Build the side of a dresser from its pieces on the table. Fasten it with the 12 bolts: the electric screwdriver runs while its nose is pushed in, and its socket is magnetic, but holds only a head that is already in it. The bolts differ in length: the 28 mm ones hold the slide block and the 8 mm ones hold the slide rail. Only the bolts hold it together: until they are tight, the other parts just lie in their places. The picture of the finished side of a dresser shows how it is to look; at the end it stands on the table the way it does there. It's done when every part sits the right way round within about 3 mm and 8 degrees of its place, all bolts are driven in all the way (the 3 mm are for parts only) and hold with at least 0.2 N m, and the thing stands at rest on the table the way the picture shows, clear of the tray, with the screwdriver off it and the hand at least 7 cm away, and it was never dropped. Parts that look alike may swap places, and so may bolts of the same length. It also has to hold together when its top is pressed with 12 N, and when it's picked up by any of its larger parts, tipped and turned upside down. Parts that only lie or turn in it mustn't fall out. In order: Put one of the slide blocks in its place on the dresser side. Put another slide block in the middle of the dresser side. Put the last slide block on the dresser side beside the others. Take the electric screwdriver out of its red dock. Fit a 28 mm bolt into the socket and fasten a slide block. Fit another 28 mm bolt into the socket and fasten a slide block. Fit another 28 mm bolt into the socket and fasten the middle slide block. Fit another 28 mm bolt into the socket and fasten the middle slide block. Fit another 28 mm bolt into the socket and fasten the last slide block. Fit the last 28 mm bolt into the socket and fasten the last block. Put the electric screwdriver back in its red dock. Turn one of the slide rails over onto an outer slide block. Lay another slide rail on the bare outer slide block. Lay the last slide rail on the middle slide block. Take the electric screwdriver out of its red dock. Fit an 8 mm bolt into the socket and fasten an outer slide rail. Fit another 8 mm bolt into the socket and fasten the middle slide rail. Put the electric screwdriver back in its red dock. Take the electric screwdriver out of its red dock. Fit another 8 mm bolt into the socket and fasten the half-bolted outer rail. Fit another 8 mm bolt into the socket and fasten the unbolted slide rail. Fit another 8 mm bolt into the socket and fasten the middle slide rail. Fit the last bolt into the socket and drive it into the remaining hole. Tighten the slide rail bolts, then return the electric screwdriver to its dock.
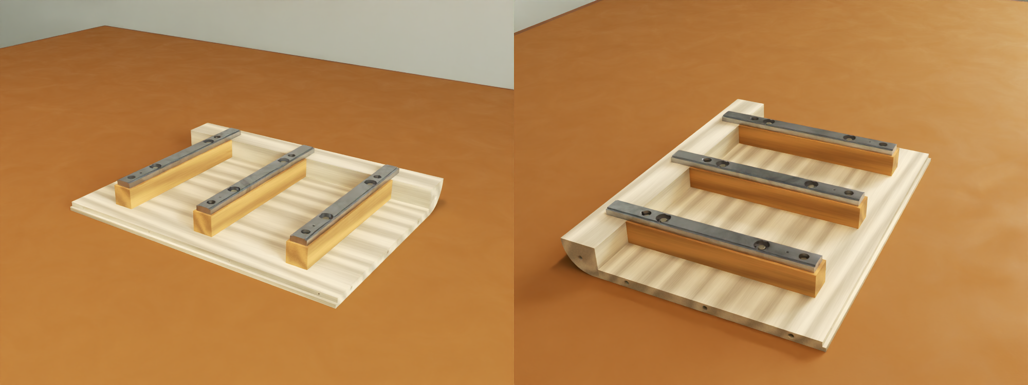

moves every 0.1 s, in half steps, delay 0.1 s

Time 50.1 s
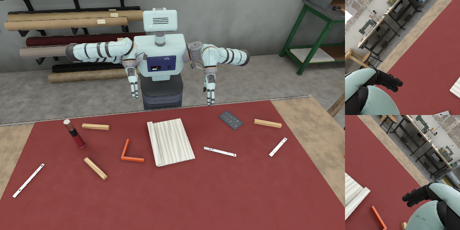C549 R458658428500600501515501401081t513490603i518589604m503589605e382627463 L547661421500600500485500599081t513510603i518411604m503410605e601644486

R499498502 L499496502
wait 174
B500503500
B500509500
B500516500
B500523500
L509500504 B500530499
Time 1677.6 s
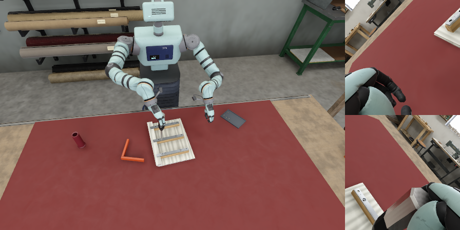C549 R489693405508600505547501412024t511520604i518559605m503554604e420660473 L560726438500600500464500593002t514471590i515450592m506463562e584707524

hold
hold
hold
hold
hold
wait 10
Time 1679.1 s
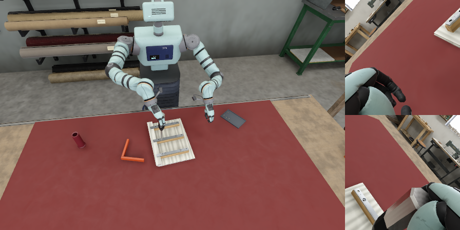C549 R489693405508600505547501412024t511520604i518559605m503554604e420660473 L560726438500600500464500593002t514471590i515450592m506463562e584707524

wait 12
R498496505
R499498508
R497498512
R497498516
R497500516
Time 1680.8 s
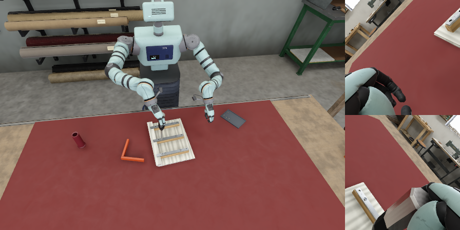C549 R489694406508600505547501412024t511520604i518559605m503554604e419661473 L560727438500600500464500593002t514471590i515450592m506463562e584707524

R496500514
R496502509
R497502507
R498500505
R498498504
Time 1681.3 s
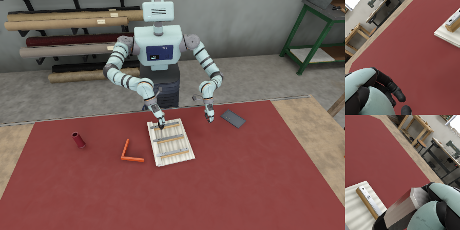C549 R489696409508600505547501412024t511520604i518559605m503554604e416662473 L560727438500600500464500593002t514471590i515450592m506463562e584707524

hold
R498496504
hold
hold
hold
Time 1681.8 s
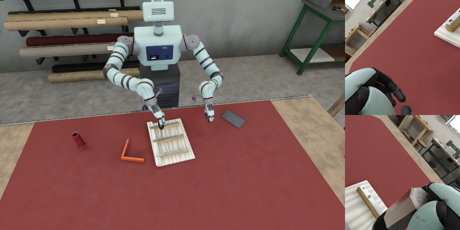C549 R489696409508600505547501412024t511520604i518559605m503554604e416662473 L560726438500600500464500593002t514471590i515450592m506463562e584707524

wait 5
R500496504
hold
R500498504
hold
R498498504
R498498504
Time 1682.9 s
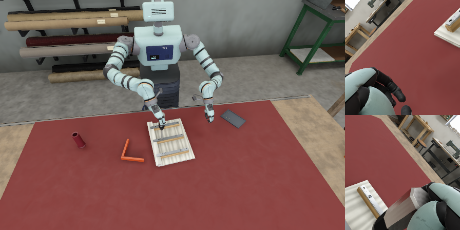C549 R489697409508600505547501412024t511520604i518559605m503554604e416663473 L560726438500600500464500593002t514471590i515450592m506463562e584707524

R497498501
R497498503
R498498504
R498498504
R498498505
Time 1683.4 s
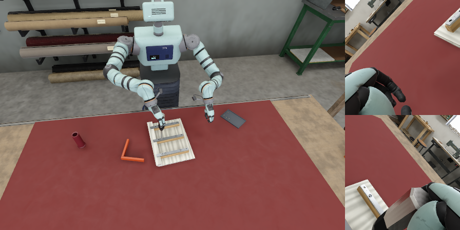C549 R489698409508600505547501412024t511520604i518559605m503554604e416663473 L560726438500600500464500593002t514471590i515450592m506463562e584707524

R498498505
hold
Rt502521494
L499496502
hold
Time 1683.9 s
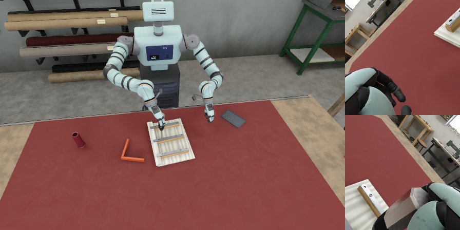C549 R489698409508600505547501412024t511520604i518559605m503554604e416663473 L560726438500600500464500593002t514471590i515450592m506463562e584707524

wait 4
Rt503521493
R499494502
hold
R499490502
R498486504t504521494
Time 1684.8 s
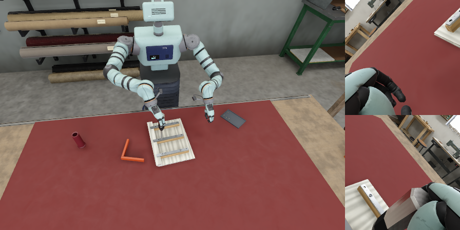C549 R489698409508600505547501412024t511520604i518559605m503554604e416663473 L560726438500600500464500593002t514471590i515450592m506463562e584707524

R500486504
R500488504
hold
R498492504
hold
